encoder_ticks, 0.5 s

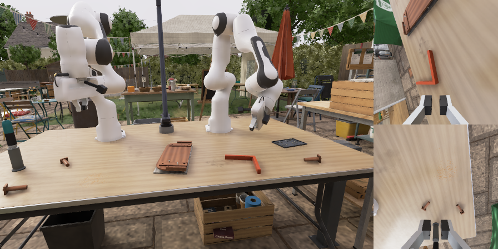R joints 24 -11 -20 140 -5 50 -66, 519 -329 271, 0 0 -100, 96 -28 0, 15. L joints -36 2 19 156 78 44 -36, 449 396 125, 34 -61 -72, -64 41 -65, 11. Camera 1301 -38 380, -96 13 -25, 14 99 -3
2321,1922,1821,3642,1994,2619,1293,15,1643,2067,2262,3818,2940,2545,1638,11

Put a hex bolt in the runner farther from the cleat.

2321,1922,1821,3642,1993,2620,1294,15,1579,2058,2183,3854,3059,2542,1837,11
